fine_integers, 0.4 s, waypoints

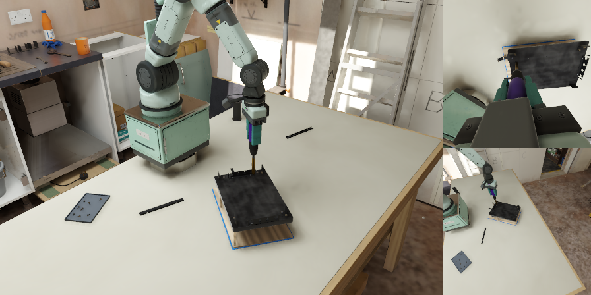R 391 26 224, 0 -1 -100, 85 -52 0, 34. Camera 1074 -875 838, -59 64 -50, 75 66 -3
39079,2604,22365,27367,15369,-108,3450

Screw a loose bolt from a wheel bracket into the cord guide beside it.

39076,2605,21996,27363,15353,-111,2451
